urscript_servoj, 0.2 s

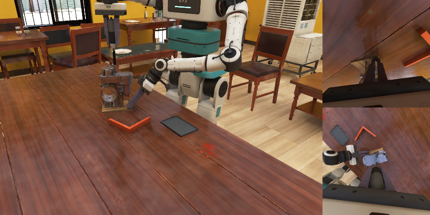R joints 101 26 -87 83 -82 98 28, 509 -115 319, 2 1 -100, 50 -87 0, 30. L joints 47 25 -80 93 -147 48 -151, 502 -30 23, 42 -45 -79, 72 69 0, 8. Torso joints 409. Base. Camera 1214 818 553, -67 -60 -44, -67 74 1
servoj([1.7555, 0.4510, -1.5111, 1.4496, -1.4290, 1.7099, 0.4926]) # right
rq_move(195) # right
servoj([0.8172, 0.4293, -1.4001, 1.6241, -2.5636, 0.8388, -2.6392]) # left
rq_move(239) # left
set_torso([0.409])
set_base([0.000, 0.000, 0.0000])

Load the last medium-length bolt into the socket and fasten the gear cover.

servoj([1.7572, 0.4510, -1.5101, 1.4505, -1.4281, 1.7113, 0.4938]) # right
rq_move(255) # right
servoj([0.8187, 0.4405, -1.3990, 1.6438, -2.5628, 0.8480, -2.6342]) # left
rq_move(255) # left
set_base([0.000, 0.000, -0.0005])
